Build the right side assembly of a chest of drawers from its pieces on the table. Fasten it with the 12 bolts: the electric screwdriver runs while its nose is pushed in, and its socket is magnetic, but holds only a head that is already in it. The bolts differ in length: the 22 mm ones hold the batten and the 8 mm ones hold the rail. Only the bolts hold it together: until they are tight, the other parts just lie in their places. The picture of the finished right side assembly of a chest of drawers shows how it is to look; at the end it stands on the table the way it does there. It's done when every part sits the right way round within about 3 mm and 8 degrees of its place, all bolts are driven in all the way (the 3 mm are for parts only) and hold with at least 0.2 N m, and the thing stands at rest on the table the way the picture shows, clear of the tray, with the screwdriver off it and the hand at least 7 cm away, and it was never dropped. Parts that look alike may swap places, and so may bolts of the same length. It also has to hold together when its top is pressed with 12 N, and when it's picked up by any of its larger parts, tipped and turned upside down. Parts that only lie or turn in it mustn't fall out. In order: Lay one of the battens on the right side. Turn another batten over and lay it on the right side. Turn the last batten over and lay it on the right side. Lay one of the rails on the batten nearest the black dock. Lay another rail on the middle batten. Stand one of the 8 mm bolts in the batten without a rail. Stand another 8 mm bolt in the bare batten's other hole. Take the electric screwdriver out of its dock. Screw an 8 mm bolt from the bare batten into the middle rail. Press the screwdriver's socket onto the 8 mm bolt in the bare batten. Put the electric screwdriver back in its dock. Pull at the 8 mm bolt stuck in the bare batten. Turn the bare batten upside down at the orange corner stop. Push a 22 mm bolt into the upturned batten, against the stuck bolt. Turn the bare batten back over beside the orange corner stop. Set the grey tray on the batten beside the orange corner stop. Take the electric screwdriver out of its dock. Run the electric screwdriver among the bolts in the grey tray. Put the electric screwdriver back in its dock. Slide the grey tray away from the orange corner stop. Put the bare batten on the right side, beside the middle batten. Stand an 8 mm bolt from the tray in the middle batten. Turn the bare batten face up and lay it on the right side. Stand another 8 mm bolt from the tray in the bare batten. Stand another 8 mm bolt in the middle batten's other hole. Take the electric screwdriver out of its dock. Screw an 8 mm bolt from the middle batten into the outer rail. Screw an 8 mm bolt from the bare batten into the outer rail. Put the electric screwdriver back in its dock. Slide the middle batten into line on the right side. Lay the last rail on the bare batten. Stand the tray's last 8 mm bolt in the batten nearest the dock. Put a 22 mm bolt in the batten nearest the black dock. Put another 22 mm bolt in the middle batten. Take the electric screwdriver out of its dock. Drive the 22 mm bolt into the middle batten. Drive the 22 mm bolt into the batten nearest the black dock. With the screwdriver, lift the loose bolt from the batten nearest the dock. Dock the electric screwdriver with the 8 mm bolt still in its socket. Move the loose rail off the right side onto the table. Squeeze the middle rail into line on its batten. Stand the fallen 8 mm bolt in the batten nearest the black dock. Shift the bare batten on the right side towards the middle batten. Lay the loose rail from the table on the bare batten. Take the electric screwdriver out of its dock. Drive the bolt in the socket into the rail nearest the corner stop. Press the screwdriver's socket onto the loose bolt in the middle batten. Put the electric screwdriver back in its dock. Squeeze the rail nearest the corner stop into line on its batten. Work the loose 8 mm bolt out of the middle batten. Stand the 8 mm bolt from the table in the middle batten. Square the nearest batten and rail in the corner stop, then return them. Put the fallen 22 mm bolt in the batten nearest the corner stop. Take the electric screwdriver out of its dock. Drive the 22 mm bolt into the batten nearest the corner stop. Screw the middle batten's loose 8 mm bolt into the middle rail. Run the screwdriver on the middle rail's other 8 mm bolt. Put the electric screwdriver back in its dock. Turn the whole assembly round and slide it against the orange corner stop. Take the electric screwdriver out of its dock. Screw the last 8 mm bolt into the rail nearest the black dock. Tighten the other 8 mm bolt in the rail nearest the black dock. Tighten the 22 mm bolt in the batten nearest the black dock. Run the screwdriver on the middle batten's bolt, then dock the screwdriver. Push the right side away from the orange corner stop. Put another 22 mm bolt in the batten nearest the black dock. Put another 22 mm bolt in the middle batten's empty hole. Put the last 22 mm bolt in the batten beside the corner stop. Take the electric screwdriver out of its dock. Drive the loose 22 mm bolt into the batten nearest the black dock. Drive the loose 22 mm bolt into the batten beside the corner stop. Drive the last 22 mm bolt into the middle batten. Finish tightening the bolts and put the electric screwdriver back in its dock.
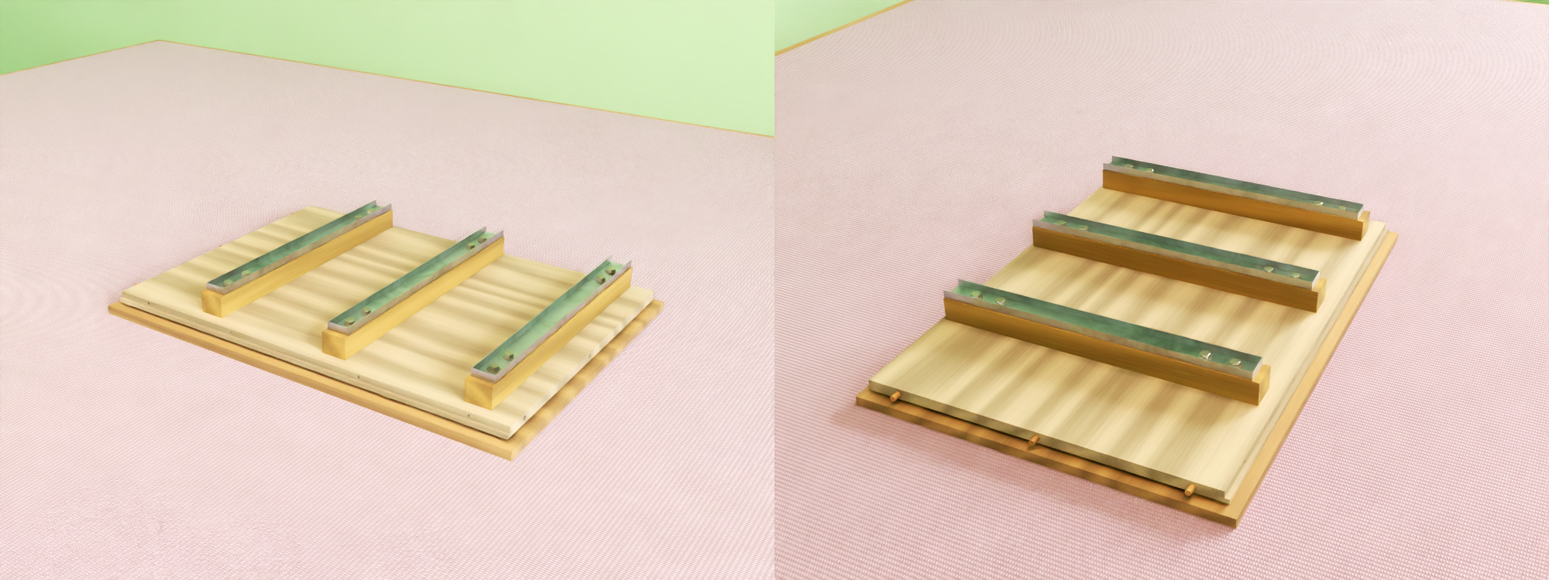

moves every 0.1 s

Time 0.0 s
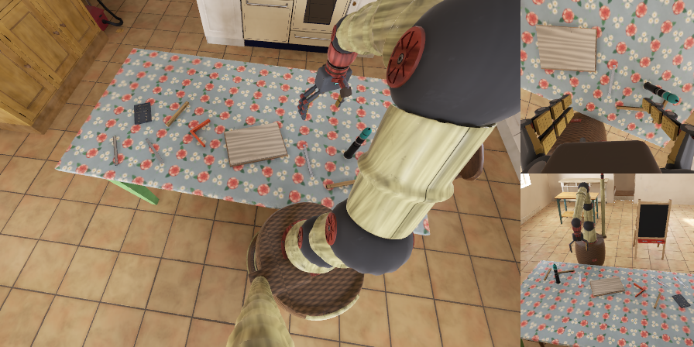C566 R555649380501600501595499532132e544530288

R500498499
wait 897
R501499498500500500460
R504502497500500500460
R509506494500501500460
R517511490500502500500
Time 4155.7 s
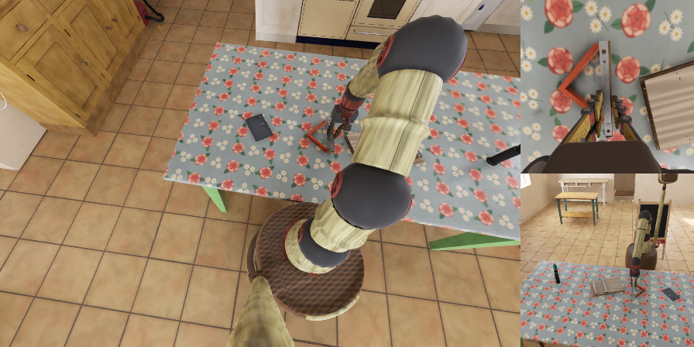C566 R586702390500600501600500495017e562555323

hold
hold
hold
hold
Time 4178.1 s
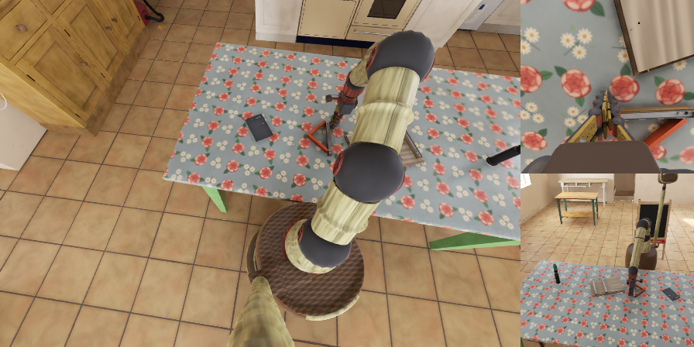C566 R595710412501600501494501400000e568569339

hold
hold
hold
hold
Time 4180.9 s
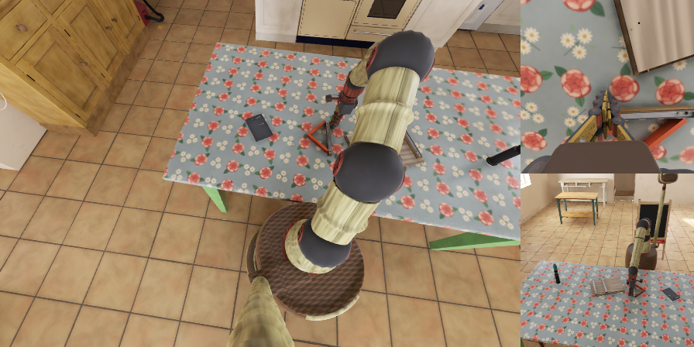C566 R595710412501600501494501400000e568569339

R498497500
hold
R497498500
hold
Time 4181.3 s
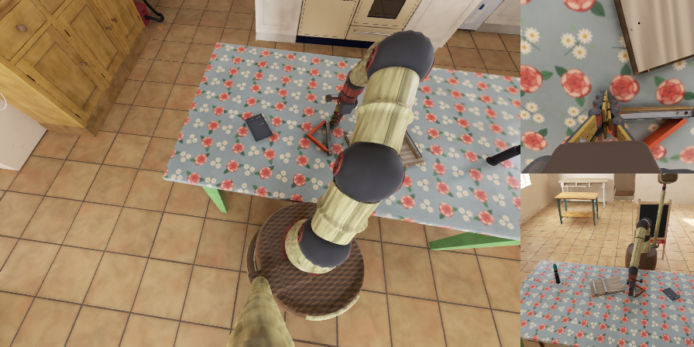C566 R594710412501600501494501400000e568569339

hold
R496498499
hold
hold
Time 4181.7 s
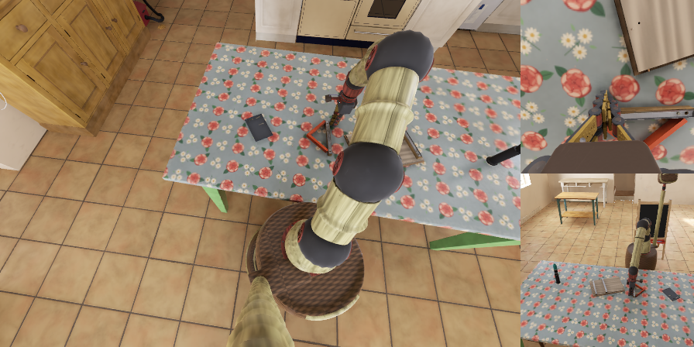C566 R594710412501600501494501400000e567569339

hold
hold
hold
hold
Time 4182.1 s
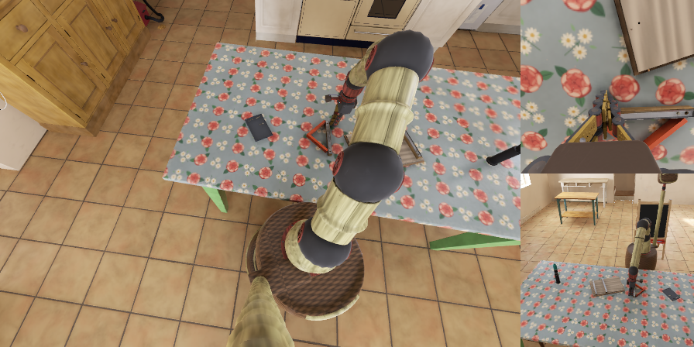C566 R594710412502600501494501400000e567569339

hold
hold
hold
hold
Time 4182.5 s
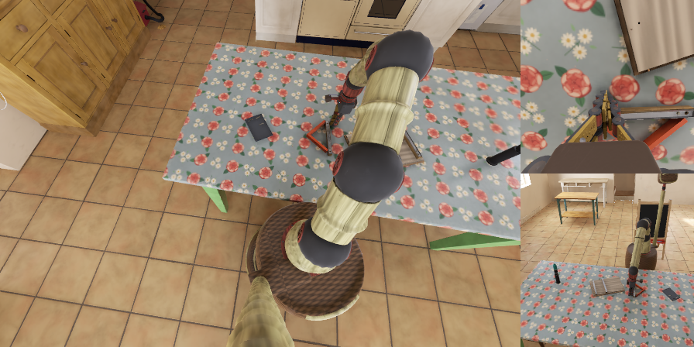C566 R594710412502600501494501400000e567569339

hold
hold
hold
hold
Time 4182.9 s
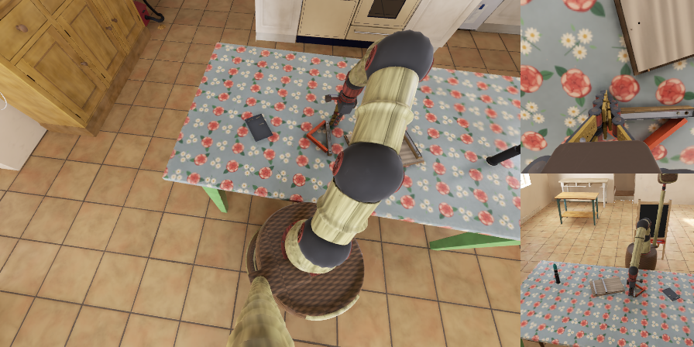C566 R594710412502600501494501400000e567569339

hold
hold
hold
hold
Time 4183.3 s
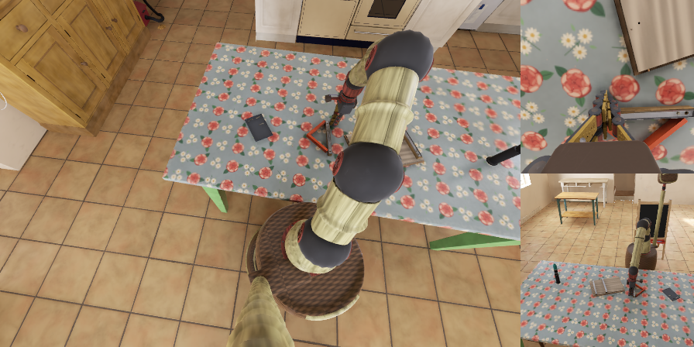C566 R594710412502600501494501400000e567569339

hold
hold
hold
hold
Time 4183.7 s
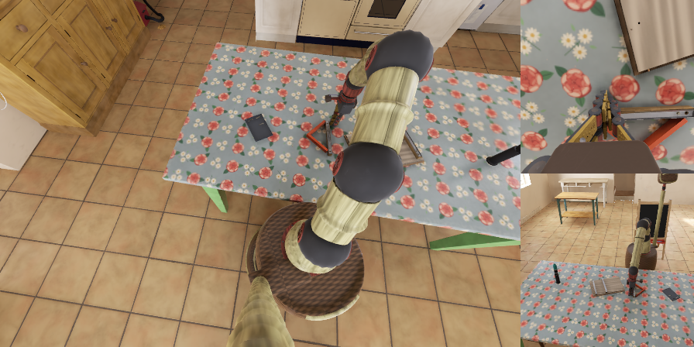C566 R594710412502600501494501400000e567569339

hold
hold
hold
hold
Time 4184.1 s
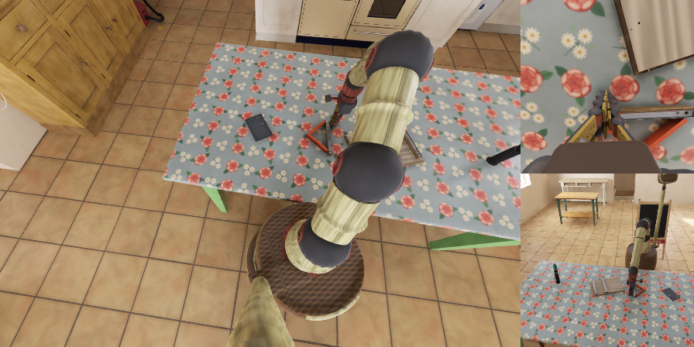C566 R594710412502600501494501400000e567569339

hold
hold
hold
hold
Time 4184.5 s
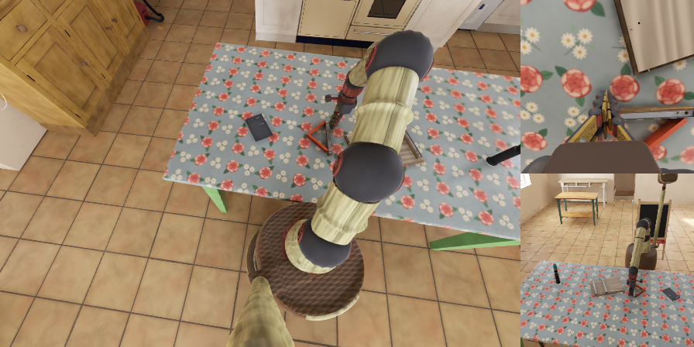C566 R594710412502600501494501400000e567569339

hold
hold
hold
hold
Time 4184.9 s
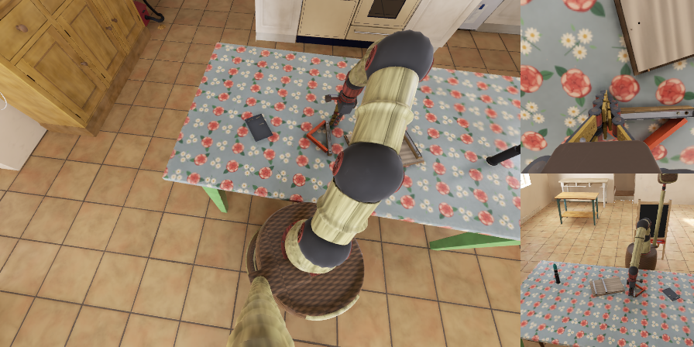C566 R594710412502600501494501400000e567569339

hold
hold
hold
hold
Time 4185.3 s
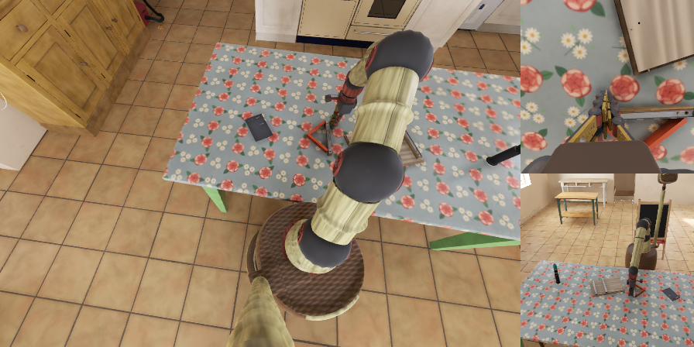C566 R594710412502600501494501400000e567569339

hold
hold
hold
hold
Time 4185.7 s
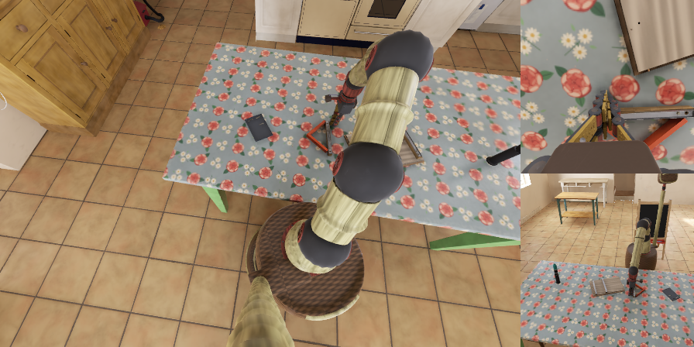C566 R594710412502600501494501400000e567569339

hold
hold
hold
hold
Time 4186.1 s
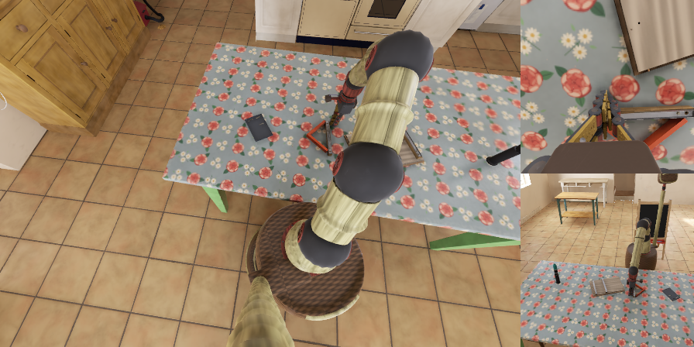C566 R594710412502600501494501400000e567569339

hold
hold
hold
hold
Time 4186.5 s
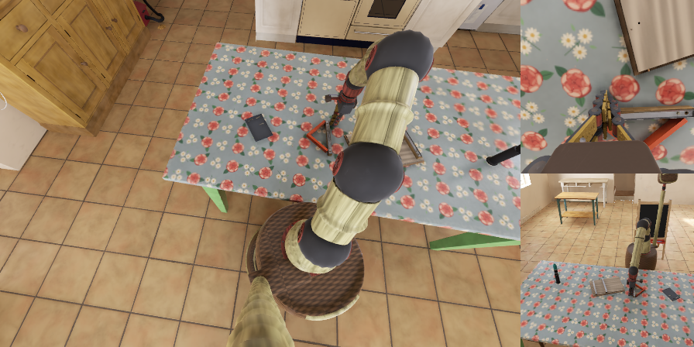C566 R594710412502600501494501400000e567569339

hold
hold
hold
hold
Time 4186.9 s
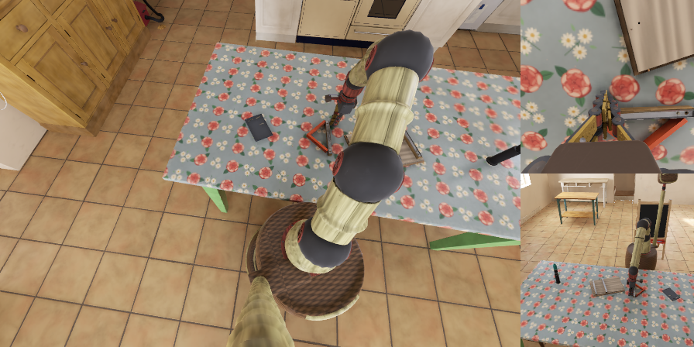C566 R594710412502600501494501400000e567569339

hold
hold
hold
hold
